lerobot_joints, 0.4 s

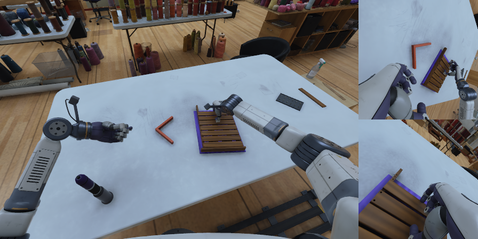R joints 52 33 -66 68 35 -47 42, 697 -235 45, 4 1 -100, 100 1 4, 33, tips 16 14 109, 15 80 110, 6 44 74, -10 40 66, -21 39 59. L joints 8 36 -3 110 85 -74 92, 489 163 227, -1 -100 0, -50 0 87, 27, tips 16 -18 106, 16 -76 107, 6 -43 75, -10 -40 66, -21 -39 59. Torso joints 737. Base. Head -3 49. Camera 128 -3 685, 65 -3 -76, -5 -100 0
{"right_j1.pos": 51.7, "right_j2.pos": 33.5, "right_j3.pos": -65.6, "right_j4.pos": 68.2, "right_j5.pos": 35.1, "right_j6.pos": -46.9, "right_j7.pos": 42.3, "right_grip.pos": 34, "right_thumb_x.pos": 15.5, "right_thumb_y.pos": 13.9, "right_thumb_z.pos": 109.3, "right_index_x.pos": 15.4, "right_index_y.pos": 79.8, "right_index_z.pos": 110.5, "right_middle_x.pos": 6.2, "right_middle_y.pos": 43.6, "right_middle_z.pos": 73.9, "right_ring_x.pos": -9.8, "right_ring_y.pos": 40.2, "right_ring_z.pos": 65.8, "right_little_x.pos": -21.3, "right_little_y.pos": 38.9, "right_little_z.pos": 59.5, "left_j1.pos": 7.9, "left_j2.pos": 36.2, "left_j3.pos": -3.4, "left_j4.pos": 109.5, "left_j5.pos": 85.4, "left_j6.pos": -74.3, "left_j7.pos": 92.1, "left_grip.pos": 28, "left_thumb_x.pos": 16.2, "left_thumb_y.pos": -17.8, "left_thumb_z.pos": 106.3, "left_index_x.pos": 16.2, "left_index_y.pos": -75.7, "left_index_z.pos": 107.5, "left_middle_x.pos": 6.3, "left_middle_y.pos": -43.1, "left_middle_z.pos": 74.5, "left_ring_x.pos": -9.8, "left_ring_y.pos": -39.9, "left_ring_z.pos": 65.7, "left_little_x.pos": -21.4, "left_little_y.pos": -39.1, "left_little_z.pos": 59.4, "t1.pos": 737.1, "forward.pos": 0.0, "left.pos": 0.0, "turn_left.pos": 0.0, "pan.pos": -2.7, "tilt.pos": 49.4}

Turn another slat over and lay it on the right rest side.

{"right_j1.pos": 51.6, "right_j2.pos": 33.3, "right_j3.pos": -65.3, "right_j4.pos": 67.1, "right_j5.pos": 33.6, "right_j6.pos": -45.5, "right_j7.pos": 42.8, "right_grip.pos": 41, "right_thumb_x.pos": 14.9, "right_thumb_y.pos": 9.8, "right_thumb_z.pos": 114.4, "right_index_x.pos": 14.7, "right_index_y.pos": 83.8, "right_index_z.pos": 116.5, "right_middle_x.pos": 6.3, "right_middle_y.pos": 43.6, "right_middle_z.pos": 73.3, "right_ring_x.pos": -9.8, "right_ring_y.pos": 40.3, "right_ring_z.pos": 65.9, "right_little_x.pos": -21.2, "right_little_y.pos": 38.9, "right_little_z.pos": 59.5, "left_j1.pos": 7.9, "left_j2.pos": 36.2, "left_j3.pos": -3.4, "left_j4.pos": 109.5, "left_j5.pos": 85.4, "left_j6.pos": -74.3, "left_j7.pos": 92.1, "left_grip.pos": 28, "left_thumb_x.pos": 16.1, "left_thumb_y.pos": -17.8, "left_thumb_z.pos": 106.3, "left_index_x.pos": 15.9, "left_index_y.pos": -75.8, "left_index_z.pos": 107.5, "left_middle_x.pos": 6.3, "left_middle_y.pos": -43.2, "left_middle_z.pos": 73.8, "left_ring_x.pos": -9.8, "left_ring_y.pos": -39.9, "left_ring_z.pos": 65.8, "left_little_x.pos": -21.1, "left_little_y.pos": -39.5, "left_little_z.pos": 59.3, "t1.pos": 737.1, "forward.pos": 0.0, "left.pos": -0.1, "turn_left.pos": 0.0, "pan.pos": -2.7, "tilt.pos": 49.4}
